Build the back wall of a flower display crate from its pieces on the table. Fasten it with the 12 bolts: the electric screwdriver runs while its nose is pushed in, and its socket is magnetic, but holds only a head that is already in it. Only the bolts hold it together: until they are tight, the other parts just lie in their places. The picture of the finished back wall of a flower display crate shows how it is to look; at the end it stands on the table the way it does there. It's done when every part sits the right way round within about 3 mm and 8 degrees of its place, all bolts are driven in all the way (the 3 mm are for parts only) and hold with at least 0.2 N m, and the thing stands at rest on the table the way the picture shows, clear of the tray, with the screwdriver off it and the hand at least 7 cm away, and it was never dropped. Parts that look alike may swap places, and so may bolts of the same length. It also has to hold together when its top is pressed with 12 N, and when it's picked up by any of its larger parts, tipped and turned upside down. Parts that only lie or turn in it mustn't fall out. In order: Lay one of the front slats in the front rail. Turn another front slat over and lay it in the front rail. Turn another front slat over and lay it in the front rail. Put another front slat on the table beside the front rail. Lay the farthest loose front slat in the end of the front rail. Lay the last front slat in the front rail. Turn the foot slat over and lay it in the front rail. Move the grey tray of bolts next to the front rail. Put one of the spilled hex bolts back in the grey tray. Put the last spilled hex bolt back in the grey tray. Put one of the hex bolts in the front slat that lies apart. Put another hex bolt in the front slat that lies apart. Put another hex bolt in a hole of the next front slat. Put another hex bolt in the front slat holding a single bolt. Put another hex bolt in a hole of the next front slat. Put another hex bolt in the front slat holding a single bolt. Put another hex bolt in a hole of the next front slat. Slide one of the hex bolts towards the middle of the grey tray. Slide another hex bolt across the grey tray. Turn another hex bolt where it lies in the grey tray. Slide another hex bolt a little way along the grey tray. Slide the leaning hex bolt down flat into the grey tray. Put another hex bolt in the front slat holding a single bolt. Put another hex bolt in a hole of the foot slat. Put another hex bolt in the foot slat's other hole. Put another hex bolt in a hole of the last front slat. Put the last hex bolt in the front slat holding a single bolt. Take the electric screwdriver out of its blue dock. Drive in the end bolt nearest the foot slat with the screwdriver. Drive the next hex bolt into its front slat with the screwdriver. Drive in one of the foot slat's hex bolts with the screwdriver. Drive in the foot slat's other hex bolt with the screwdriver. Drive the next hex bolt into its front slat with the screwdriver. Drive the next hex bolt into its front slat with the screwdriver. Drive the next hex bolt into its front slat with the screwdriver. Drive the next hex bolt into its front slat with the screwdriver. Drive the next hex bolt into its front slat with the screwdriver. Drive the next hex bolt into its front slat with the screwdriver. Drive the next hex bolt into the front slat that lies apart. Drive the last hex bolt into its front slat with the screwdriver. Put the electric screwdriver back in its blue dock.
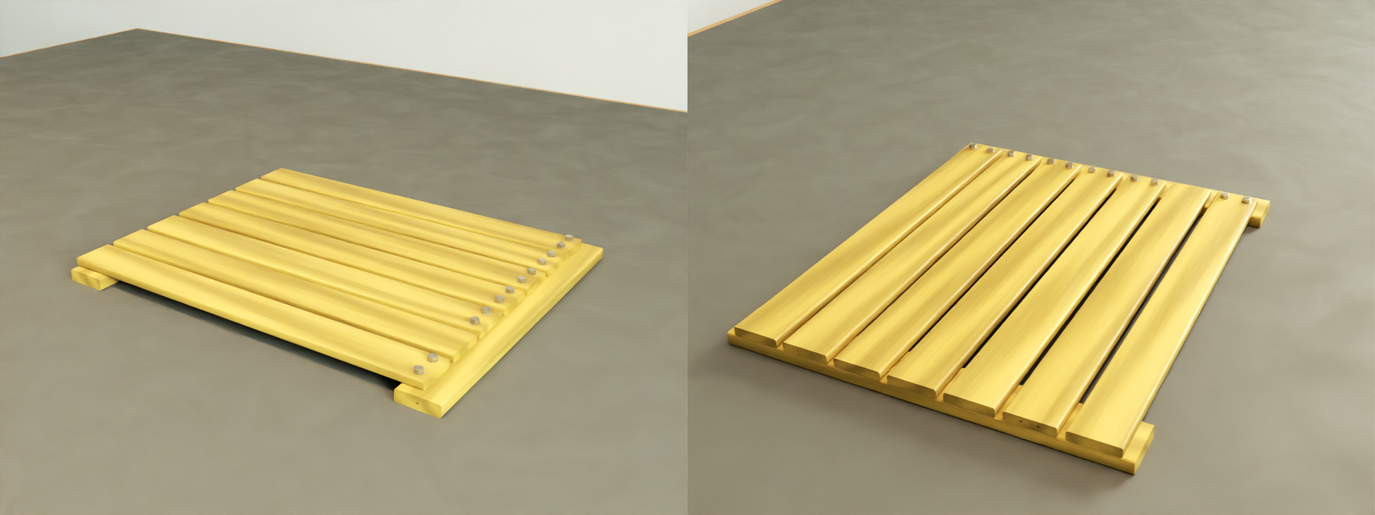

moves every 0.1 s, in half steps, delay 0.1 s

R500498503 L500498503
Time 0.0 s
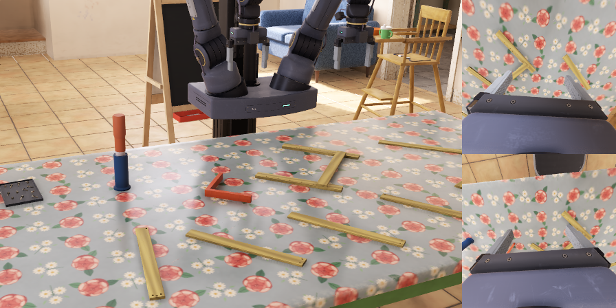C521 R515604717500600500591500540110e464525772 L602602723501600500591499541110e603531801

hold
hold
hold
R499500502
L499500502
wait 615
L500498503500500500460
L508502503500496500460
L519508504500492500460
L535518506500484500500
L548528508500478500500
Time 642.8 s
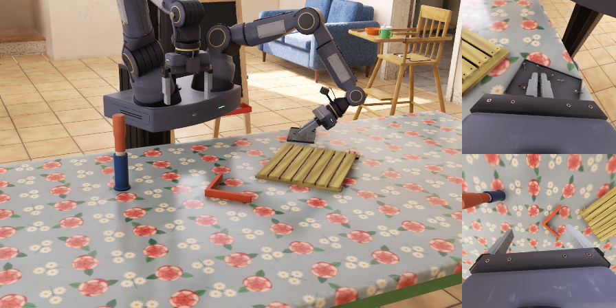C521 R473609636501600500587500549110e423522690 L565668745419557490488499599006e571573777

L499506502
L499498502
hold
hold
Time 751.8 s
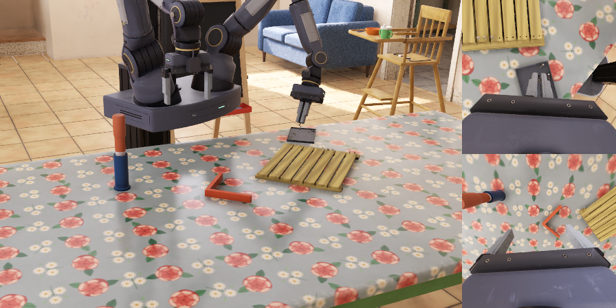C521 R473609636500600500587500549110e423522690 L565656741475589463416499554006e550535788

L509494440539548464500
L509496440536546462500
L513500438532548459500
L516508437526548457500
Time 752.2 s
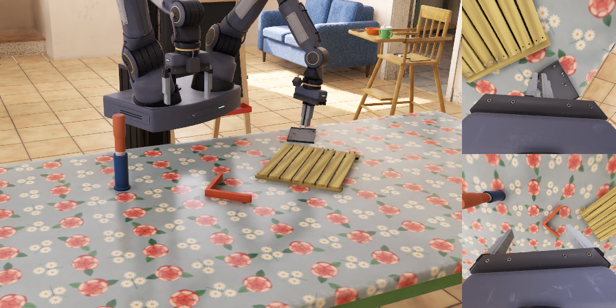C521 R473609636501600500587500549110e423522690 L567655728492600496439498579006e534536762

L517512436523548455500
L518516439518544456500
L519518447513538462500
L514520458508530469500
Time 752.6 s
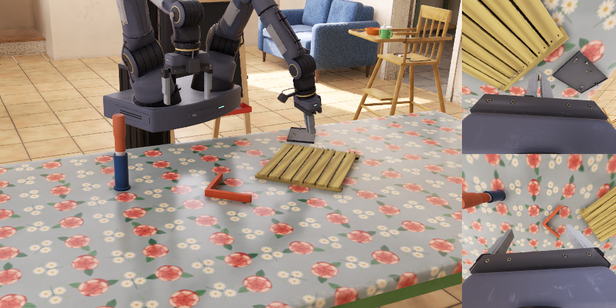C521 R472609636501600500587500549110e423522690 L571657714524596511468497595006e517543743

L508522469504520478500
L505522484501512488500
L505520496501506496500
L503514502
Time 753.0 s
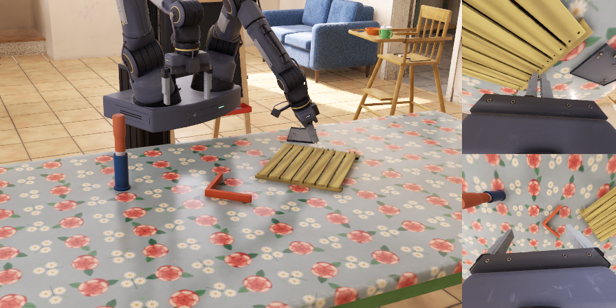C521 R472609636501600500587500549110e423522690 L574662707542590510483497599006e507551735

L500508503
hold
L500500503
hold
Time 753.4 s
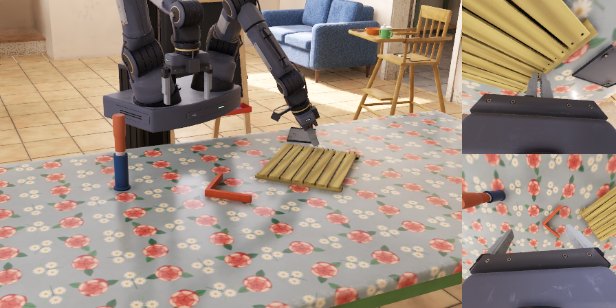C521 R472609636501600500587499549110e423522690 L574664707542590509484497599006e508553734

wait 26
L500500503
L500502503
L500504503
L500504503
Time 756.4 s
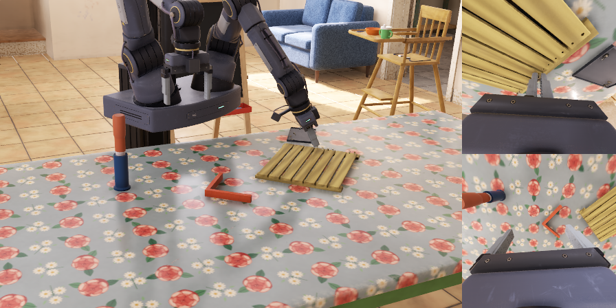C521 R472609636501600500587500549110e423522690 L574664707542590509484497599006e508553734

hold
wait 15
L500500500
hold
L502500501
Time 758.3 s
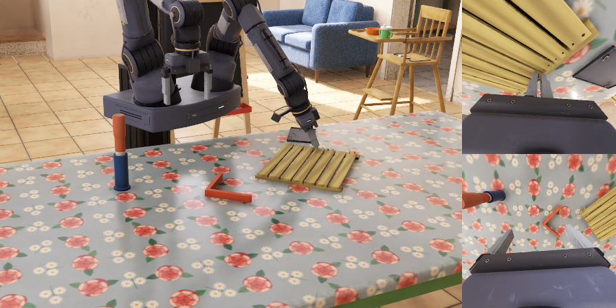C521 R472609636501600500587500549110e423522690 L574665707542590509484497599006e508554734

hold
hold
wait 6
L498498503
hold
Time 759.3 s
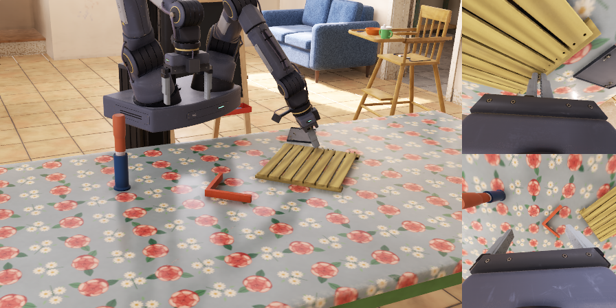C521 R472609636501600500587500549110e423522690 L575665707542590510484497599006e508554734

hold
L502498501
hold
hold
hold
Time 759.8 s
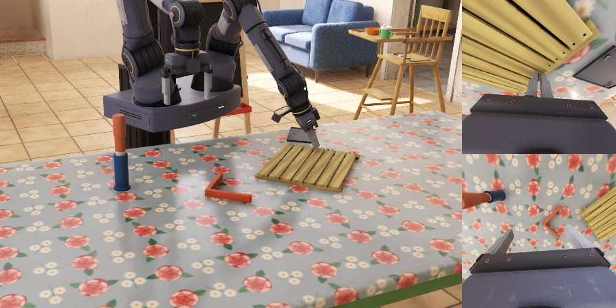C521 R472609636501600500587500549110e423522690 L575665707542590509484497599006e508554734

L499502504
L499504504
L500506503
L500506503
L500504503
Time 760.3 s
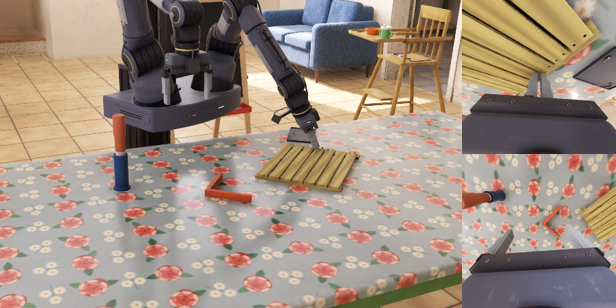C521 R472609636501600500587500549110e423522690 L575666707542590510484497599006e508554733

L499504504
L500504503
L499506502
hold
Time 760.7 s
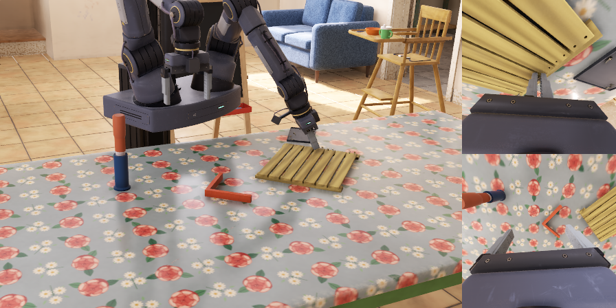C521 R472609636501600500587499549110e423522690 L575667707542590509484497599006e508555733

L500500503
hold
hold
hold
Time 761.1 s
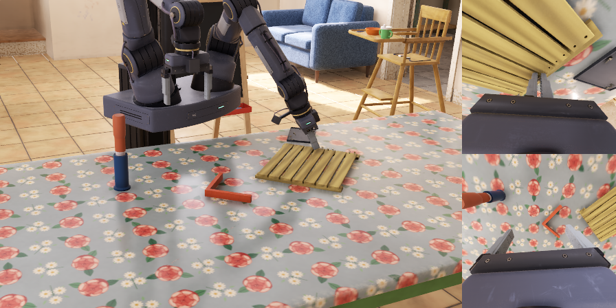C521 R473610636501600500587500549110e423522690 L575667707542590509484497599006e508555733

hold
hold
hold
hold
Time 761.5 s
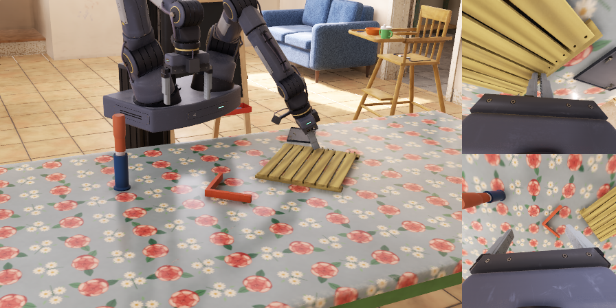C521 R472609636501600500587499549110e423522690 L575667707542590509484497599006e508555733

hold
hold
hold
hold
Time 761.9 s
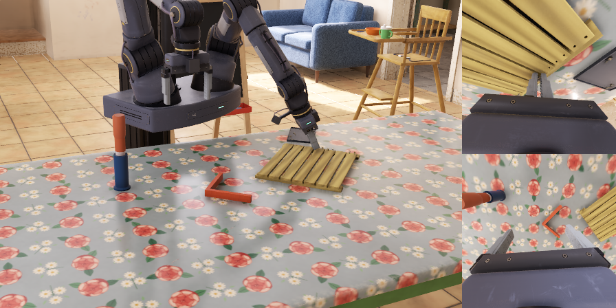C521 R472609636501600500587499549110e423522690 L575667707542590509484497599006e508555733

hold
hold
hold
hold
hold
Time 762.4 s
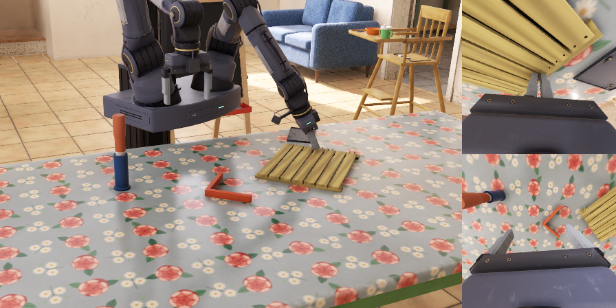C521 R472609636501600500587499549110e423522690 L575667707542590509484497599006e508555733

hold
hold
hold
hold
hold
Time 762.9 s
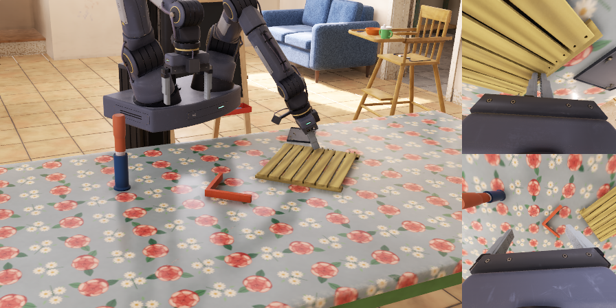C521 R472609636501600500587499549110e423522690 L575667707542590509484497599006e508555733

hold
hold
hold
hold
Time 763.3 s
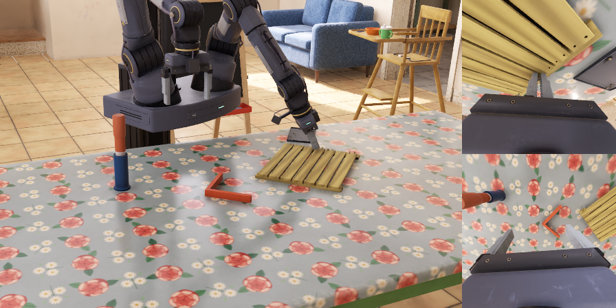C521 R472609636501600500587500549110e423522690 L575667707542590509484497599006e508555733

hold
hold
hold
hold
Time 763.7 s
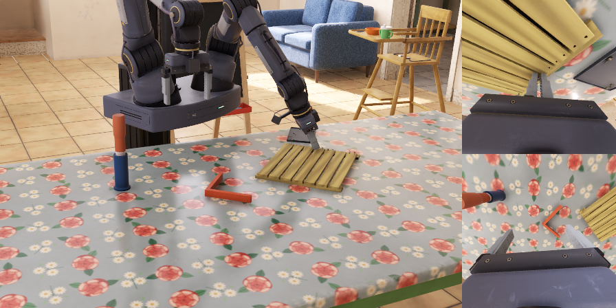C521 R472609636501600500587499549110e423522690 L575667707542590509484497599006e508555733

hold
hold
hold
hold
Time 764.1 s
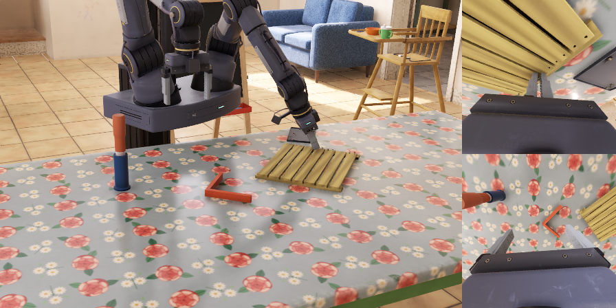C521 R472609636501600500587499549110e423522690 L575667707542590509484497599006e508555733

hold
hold
hold
hold
hold
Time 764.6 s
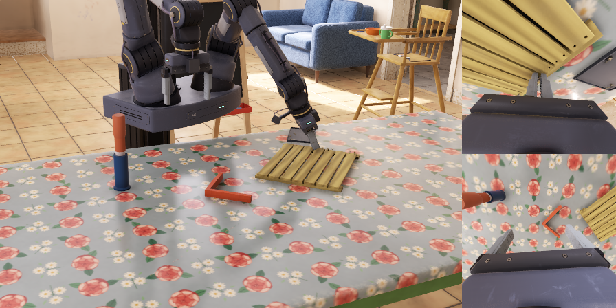C521 R472609636501600500587499549110e423522690 L575667707542590509484497599006e508555733

hold
hold
hold
hold
hold
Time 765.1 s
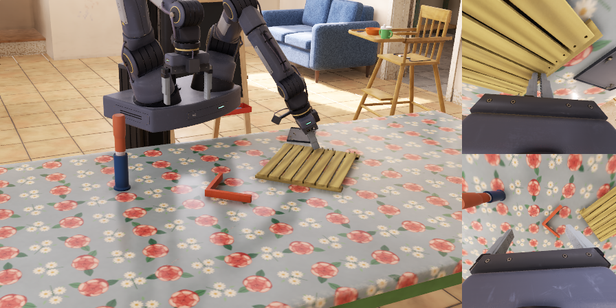C521 R472609636501600500587500549110e423522690 L575667707542590509484497599006e508555733

hold
hold
hold
hold
hold
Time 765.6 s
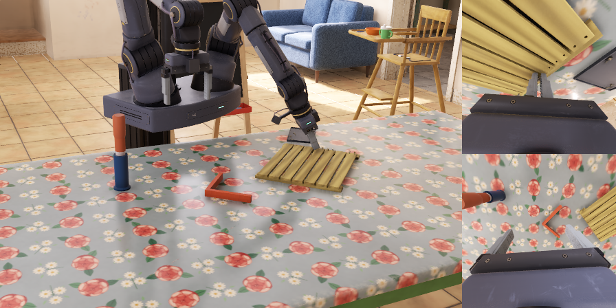C521 R472609636501600500587499549110e423522690 L575667707542590509484497599006e508555733

hold
hold
L500500503500500500514
L499498504500500500506
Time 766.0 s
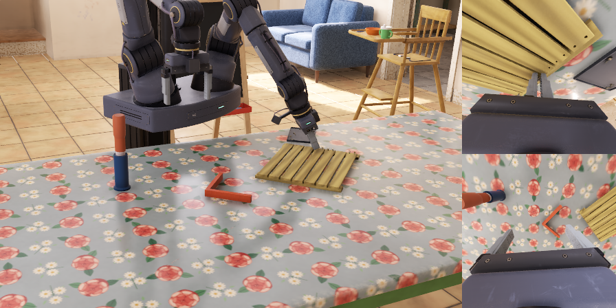C521 R472609636501600500587500549110e423522690 L575667707542590509484497599006e508555733

hold
L500500503
hold
hold
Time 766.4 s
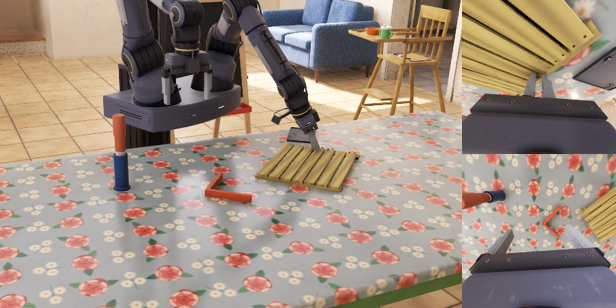C521 R472609636501600500587499549110e423522690 L574667707542590510484497599012e508555733

L500496500
L497490500
L494480501
L493468502499502502500
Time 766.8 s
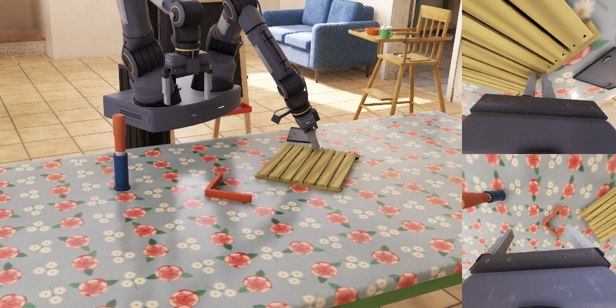C521 R473609636501600500587500549110e423522690 L574666707542590509484497599012e508554733

L492462507499508504504
L489458515499516512500
L489462525499526522500
L495470534500538530500
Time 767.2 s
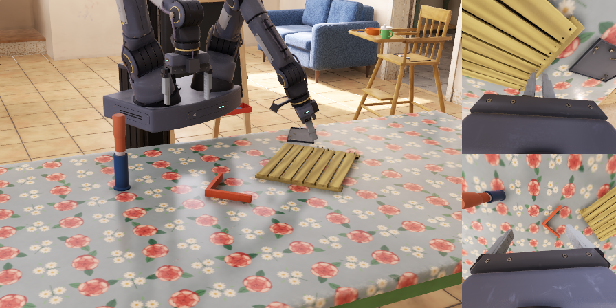C521 R472609636501600500587499549110e423522690 L572658708537593506493497600014e509547739

L499480542503546537500
L497488548505552541500
L495492554509554542500
L496494556514556542500
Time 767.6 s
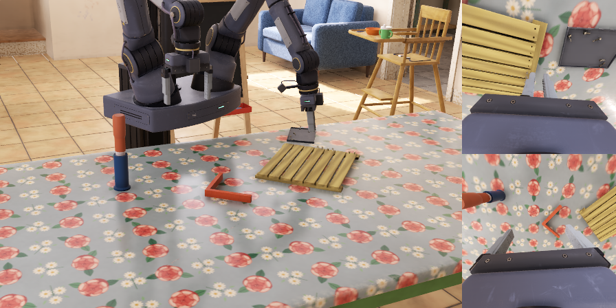C521 R473609636501600500587499549110e423522690 L571654717513599500527497596016e530537756

L496498556518556540500
L499502556522556538500
L500504557526556536500
L499506559529554531500
